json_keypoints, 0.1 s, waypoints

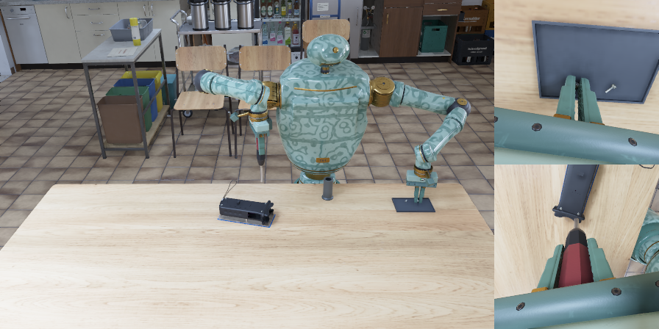R 473 -271 302, -1 3 -100, -97 -24 0, 30. L 391 356 16, 0 0 -100, -20 -98 0, 6. Base. Camera 1987 -254 1078, -87 -4 -48, -2 100 -4
{"right": {"points": [473.4, -273.6, 422.3, 496.7, -264.6, 302.3, 448.6, -276.6, 302.3]}, "left": {"points": [390.8, 355.6, 135.5, 388.0, 343.0, 15.5, 393.1, 368.6, 15.5]}, "base": [0.0, 0.0, 0.000]}

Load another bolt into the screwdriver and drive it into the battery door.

{"right": {"points": [473.1, -273.1, 422.9, 482.0, -267.7, 303.0, 462.6, -272.5, 303.0]}, "left": {"points": [394.0, 355.0, 135.0, 391.9, 345.4, 15.0, 395.9, 365.0, 15.1]}, "base": [0.0, 0.7, 0.000]}
